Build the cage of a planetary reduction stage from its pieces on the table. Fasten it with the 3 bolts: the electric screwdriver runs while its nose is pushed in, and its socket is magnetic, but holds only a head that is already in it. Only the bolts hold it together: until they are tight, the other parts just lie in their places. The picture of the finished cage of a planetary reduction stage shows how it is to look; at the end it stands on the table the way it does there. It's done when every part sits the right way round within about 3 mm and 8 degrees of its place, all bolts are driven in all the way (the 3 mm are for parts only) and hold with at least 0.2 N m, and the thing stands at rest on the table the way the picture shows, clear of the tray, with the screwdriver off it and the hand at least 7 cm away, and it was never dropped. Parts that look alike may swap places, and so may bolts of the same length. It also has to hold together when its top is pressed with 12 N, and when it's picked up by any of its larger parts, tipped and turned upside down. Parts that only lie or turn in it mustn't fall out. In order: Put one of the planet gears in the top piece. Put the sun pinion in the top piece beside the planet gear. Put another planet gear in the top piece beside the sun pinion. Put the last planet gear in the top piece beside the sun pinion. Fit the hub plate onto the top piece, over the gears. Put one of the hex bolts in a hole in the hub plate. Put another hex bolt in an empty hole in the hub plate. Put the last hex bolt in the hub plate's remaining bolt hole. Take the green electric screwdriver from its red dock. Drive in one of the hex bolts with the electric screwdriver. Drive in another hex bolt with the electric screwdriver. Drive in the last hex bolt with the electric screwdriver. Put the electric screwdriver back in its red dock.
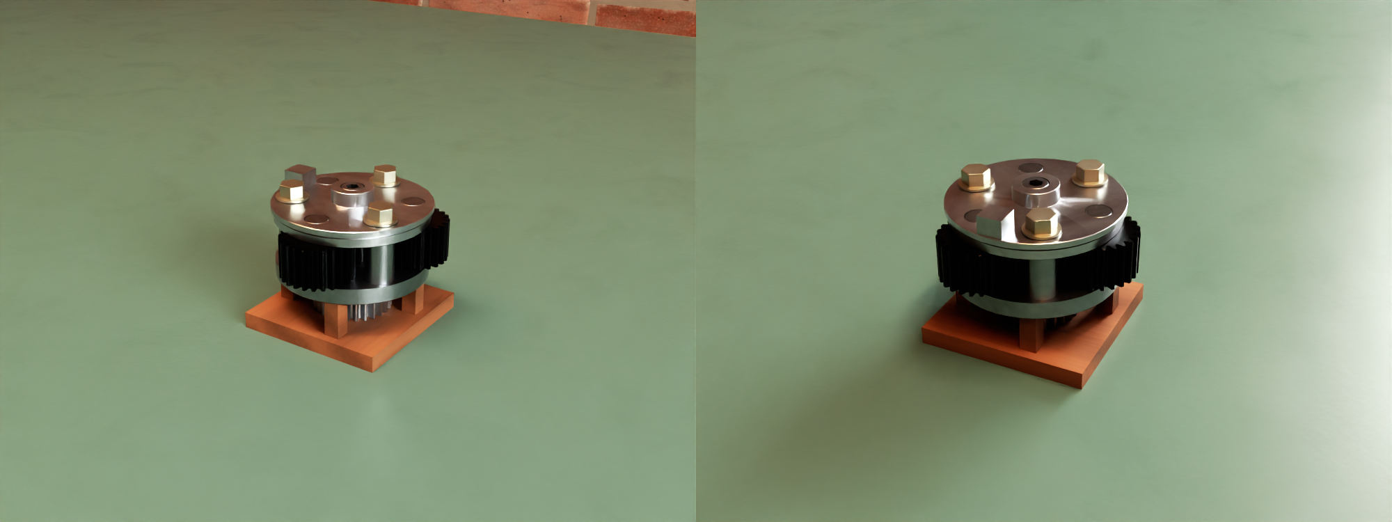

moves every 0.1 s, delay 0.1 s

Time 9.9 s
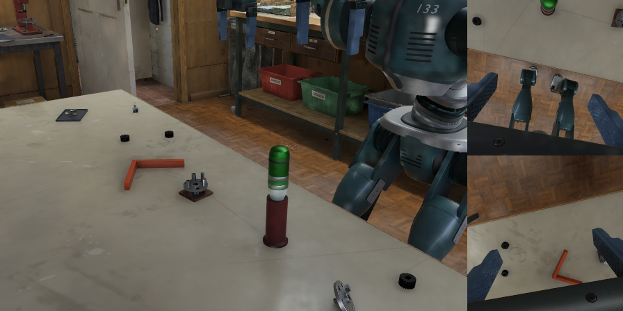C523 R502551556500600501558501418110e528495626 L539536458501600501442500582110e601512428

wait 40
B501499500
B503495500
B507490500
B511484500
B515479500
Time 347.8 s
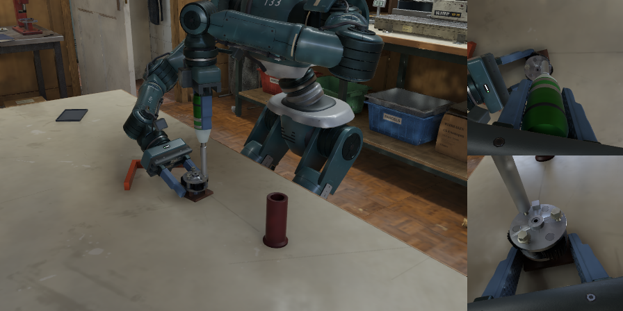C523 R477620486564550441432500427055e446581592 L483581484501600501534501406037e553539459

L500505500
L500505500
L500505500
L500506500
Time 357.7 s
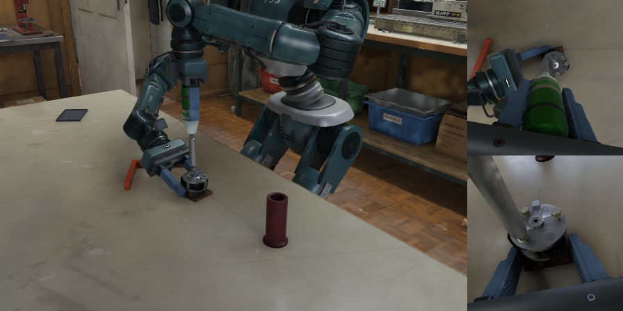C523 R477620486564550441432500427055e447580592 L476578490501600501534501406037e544538461

Re497504501
Le501496500
R500500500e497504501
Le501496500
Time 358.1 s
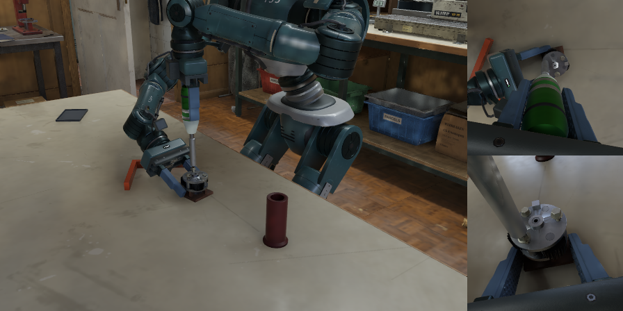C523 R477620486564550441432500427055e447580592 L476578490501600501534501406037e544538461

Re497504502
Le501496500
Re497504502
Le501496500
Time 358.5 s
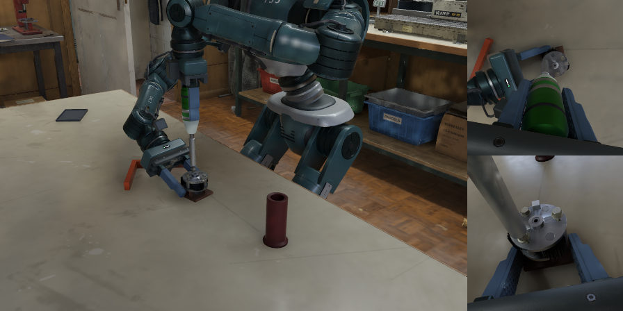C523 R477620486564550441432500427055e447580592 L476578490501600501534501406037e544539461

Re497504502
Le501496500
hold
hold
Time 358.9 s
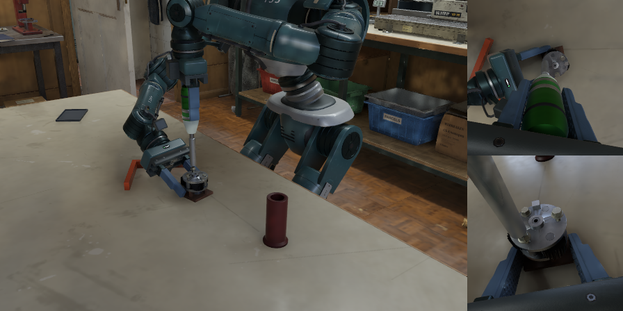C523 R477620485564550441432500427055e447579592 L476578490501600501534501406037e544537461

hold
hold
hold
hold
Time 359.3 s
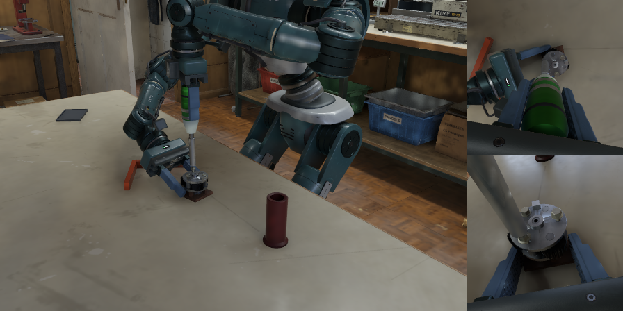C523 R477620486564550441432500427055e447579592 L477578490501600501534501406037e544538461

hold
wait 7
L500500500
L501503500
L501505499
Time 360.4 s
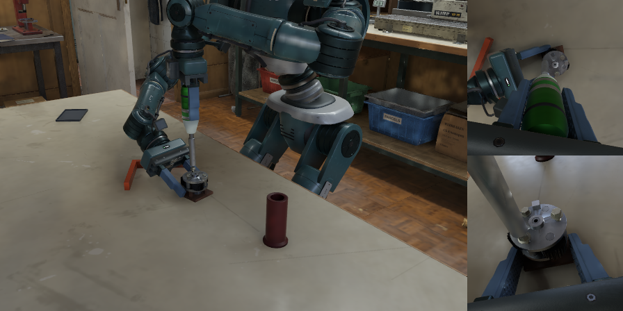C523 R477620486564550441432500427055e447579592 L476578490501600501534501406037e544538461

L500506499
L500506500
L500508500
hold
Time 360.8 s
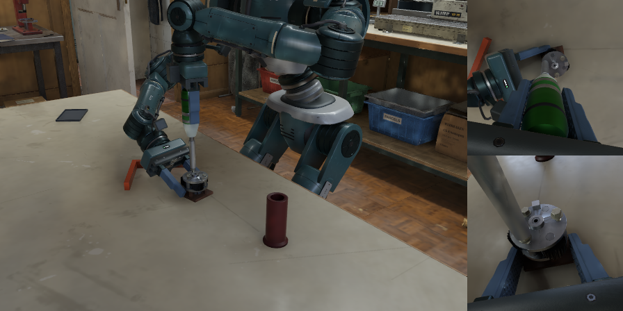C523 R477620486564550441432500427055e447579592 L477580490501600501534501406037e545539461

hold
hold
L500505500
L501504501
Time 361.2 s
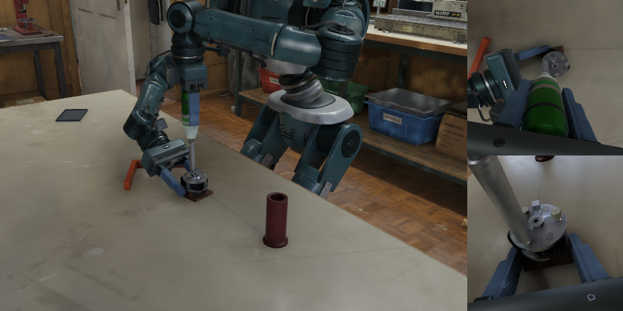C523 R477620486564550441432500427055e447579592 L477581490501600501534501406037e545539461

L501505501
L500505500
L500505500
L500505500
